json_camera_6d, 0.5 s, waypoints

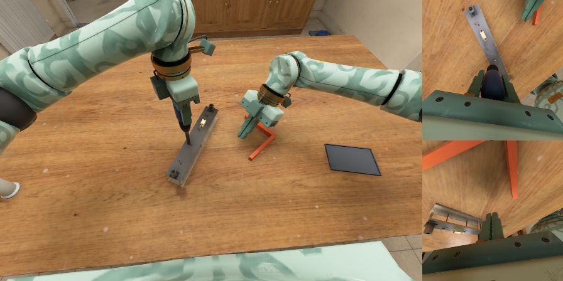R 98 -20 544, -43 72 54, 60 68 -42, 2. L -69 -66 431, 0 54 84, 49 73 -48, 37. Base. Camera 516, 0 -54 -84
{"right": {"position": [0.098, -0.020, 0.544], "rotation": [0.670, -0.140, 0.729, 0.602, 0.677, -0.423], "gripper": 0.002}, "left": {"position": [-0.069, -0.066, 0.431], "rotation": [0.872, -0.413, 0.262, 0.489, 0.731, -0.476], "gripper": 0.037}, "base": [0.000, 0.000, 0.000]}

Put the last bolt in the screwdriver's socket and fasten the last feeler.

{"right": {"position": [0.002, -0.033, 0.541], "rotation": [0.601, -0.004, 0.799, 0.585, 0.684, -0.436], "gripper": 0.000}, "left": {"position": [-0.069, -0.063, 0.435], "rotation": [0.874, -0.415, 0.253, 0.486, 0.735, -0.473], "gripper": 0.027}, "base": [0.000, 0.000, 0.000]}
